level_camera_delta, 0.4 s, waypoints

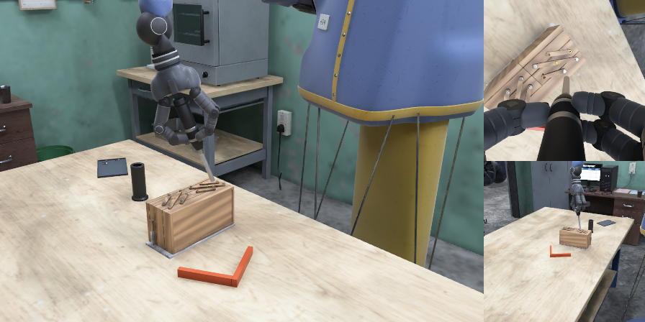R -106 348 1020, 31 95 -5, 95 -31 5, 16, tips 0 -24 159, 15 16 158, -15 13 160. Base. Camera 593, 0 37 93, 100 0 0

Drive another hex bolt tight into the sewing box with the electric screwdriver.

R490475515506517503484t500512495i500489494m500490495 B500500500
